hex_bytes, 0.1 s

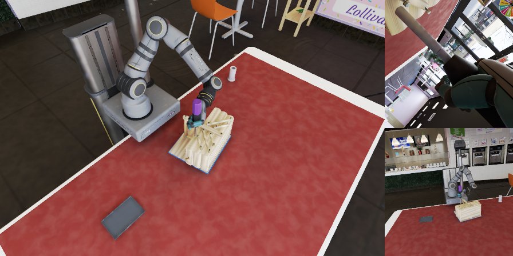R -20 682 549, -88 12 -46, 47 10 -88, 0, tips 31 55 86, 16 28 62, 4 28 61. Base. Camera 946, 1 79 61, 100 -1 0

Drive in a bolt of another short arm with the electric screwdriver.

8028027FB800800800FFF800800800800800800800800800800800800
